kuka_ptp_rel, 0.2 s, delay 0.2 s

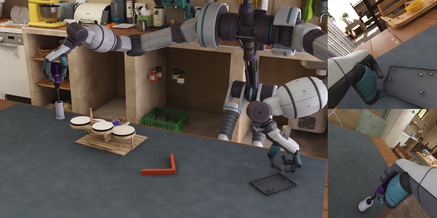R joints 15 69 34 94 48 -77 35, 584 -829 983, 3 -2 -100, 72 -70 3, 25, tips 23 35 153, 34 79 154, 10 82 154. L joints 110 49 -106 107 60 -105 157, 661 327 786, 3 3 -100, 8 -100 -3, 0, tips 24 -45 133, 27 -72 136, 9 -54 93. Torso joints 418. Base. Camera 2017 472 1547, -84 -41 -37, -44 90 0

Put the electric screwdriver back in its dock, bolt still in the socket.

R: PTP_REL {A1 -0.26, A2 -1.20, A3 -1.13, A4 -0.35, A5 -1.09, A6 1.69, A7 0.15}
R: GRIP(9.8)
